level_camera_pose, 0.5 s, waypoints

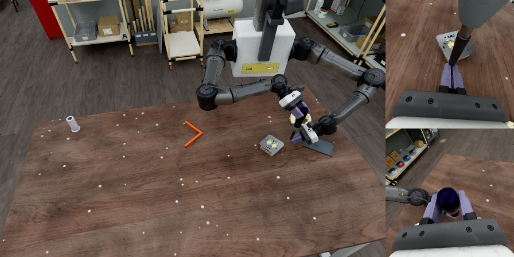R 478 805 791, 59 43 -68, -76 -1 -65, 37. L 496 1004 793, -87 48 -15, -17 0 99, 2. Base. Camera 1824, -2 75 66, 100 2 0
R619701448559543432424499435037 L624751448413548485483500599002 B500500500

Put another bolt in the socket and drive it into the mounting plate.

R619701448559542431424500435027 L624751448413547485483500599012
